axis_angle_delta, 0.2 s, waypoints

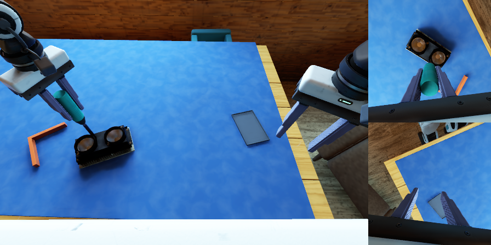R 340 -260 246, -1 0 -100, 53 85 0, 60. L 458 321 198, -1 0 -100, -88 47 1, 33. Base. Head 0 56. Camera 141 0 605, 56 0 -83, 0 -100 0

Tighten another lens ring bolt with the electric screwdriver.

right position: 0.0 0.1 0.0; rotation: 0.13 -0.99 0.07 0.4
left position: 0.1 0.0 0.0; rotation: -0.01 0.01 1.00 25.8; gripper: 0.0
base: 0.0 0.0 0.1
